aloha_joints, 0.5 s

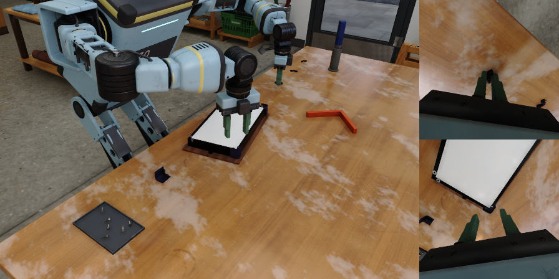R joints 120 25 -93 91 -91 87 -82, 540 -99 96, 0 0 -100, 53 85 0, 47. L joints 74 85 -59 114 80 -78 51, 396 460 14, 0 0 -100, -36 93 0, 12. Torso joints 356. Base. Camera 1005 -856 645, -50 67 -55, 80 59 0
[1.283, 1.477, -1.030, 1.993, 1.389, -1.355, 0.884, 0.11, 2.089, 0.440, -1.617, 1.587, -1.586, 1.514, -1.435, 0.43, 0.356, 0.000, 0.000, 0.000]

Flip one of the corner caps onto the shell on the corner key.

[1.296, 1.488, -1.015, 2.006, 1.409, -1.374, 0.883, 0.10, 2.082, 0.459, -1.603, 1.602, -1.578, 1.497, -1.451, 0.44, 0.356, 0.000, 0.000, 0.000]
